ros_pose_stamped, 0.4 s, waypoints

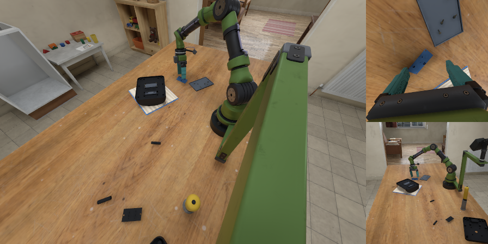R 394 -214 52, -16 20 -97, -69 68 25, 93. Camera 16 436 537, 29 -51 -81, -87 -49 0
pose: {position: {x: 0.3940, y: -0.2140, z: 0.0525}, orientation: {x: 0.383, y: -0.915, z: -0.125, w: 0.033}}
gripper: {position: 0.0929}

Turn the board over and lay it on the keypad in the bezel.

pose: {position: {x: 0.3958, y: -0.2127, z: 0.0409}, orientation: {x: 0.587, y: -0.809, z: -0.037, w: 0.007}}
